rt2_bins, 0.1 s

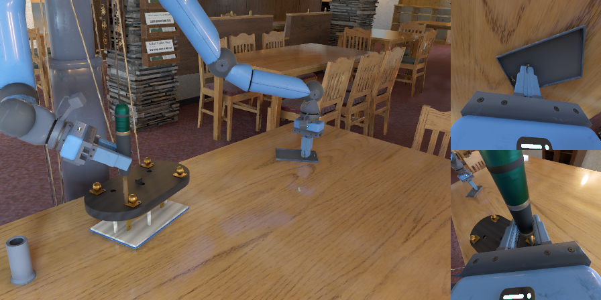R 527 -102 217, 38 81 -44, 90 -43 0, 30. L 379 633 15, 1 0 -100, -94 -33 -1, 2. Base. Camera 1291 -403 573, -74 55 -38, 58 81 3

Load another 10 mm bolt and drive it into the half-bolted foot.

0 128 128 128 128 128 128 255 128 128 128 128 128 128 255 128 128 128
